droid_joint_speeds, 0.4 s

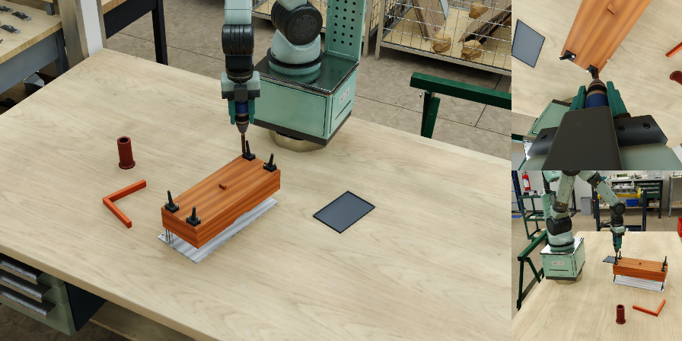R joints 41 22 48 132 -24 38 -4, 334 -19 247, -3 2 -100, 51 -86 -3, 37. Camera 1664 733 1239, -70 -38 -61, -47 88 0

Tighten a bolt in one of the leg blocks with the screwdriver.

[-0.02, 0.01, -0.01, 0.00, -0.02, -0.01, 0.01, 0.71]
